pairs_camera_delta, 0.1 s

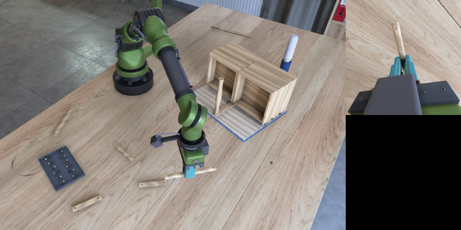R 45 159 830, 0 72 69, 22 67 -71, 12. Camera 1533, 1 -72 -69

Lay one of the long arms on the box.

position x=+28 y=-41 z=+10 rotation rx=+0.4 ry=-4.1 rz=-4.0 grip=-3
